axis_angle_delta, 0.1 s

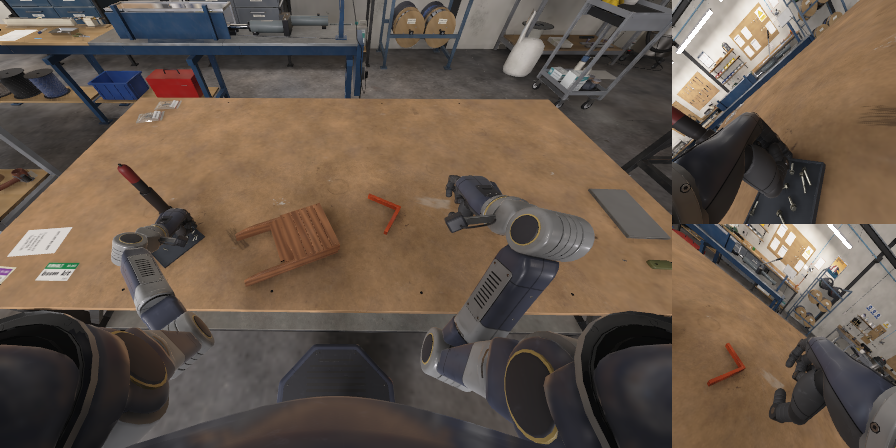R 446 -270 253, 34 1 -94, 94 0 34, 22, tips 17 21 107, 17 73 108, 6 44 74, -10 40 66, -21 39 60. L 557 505 11, 35 0 -94, -94 1 -35, 0, tips 21 -44 81, 17 -48 124, 6 -43 74, -10 -40 66, -22 -39 59. Base. Head 0 55. Camera 106 -1 667, 57 0 -82, 0 -100 0

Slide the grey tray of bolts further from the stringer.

right position: 0.0 0.0 0.0; gripper: 2.2; thumb: 0.0 0.0 0.0; index: 0.0 0.0 0.0; middle: 0.0 0.0 0.0; ring: 0.0 0.0 0.0; little: 0.0 0.0 -0.1
left position: -0.8 0.9 0.3; rotation: 0.18 0.65 0.74 0.6; thumb: 0.0 0.0 0.0; index: 0.2 1.0 -0.5; middle: 0.0 0.0 0.0; ring: 0.0 0.0 -0.1; little: 0.0 0.0 0.0
base: 0.0 0.0 0.0
